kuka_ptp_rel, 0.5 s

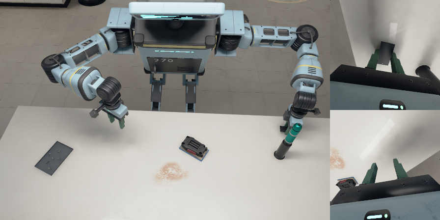R joints 114 51 -76 117 -90 99 97, 457 -231 151, 0 0 -100, -52 -85 0, 46. L joints 105 96 -93 108 86 -71 -87, 357 554 17, 0 0 -100, 99 -16 0, 33. Torso joints 356. Base. Camera 1127 16 1073, -63 -4 -78, -6 100 0

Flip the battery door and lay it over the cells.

R: PTP_REL {A1 -2.66, A2 1.58, A3 4.23, A4 -0.91, A5 3.37, A6 -5.95, A7 -24.84}
R: GRIP(25.8)
L: PTP_REL {A1 2.34, A2 1.90, A3 5.41, A4 1.17, A5 4.50, A6 -6.85, A7 -1.30}
L: GRIP(0.0)
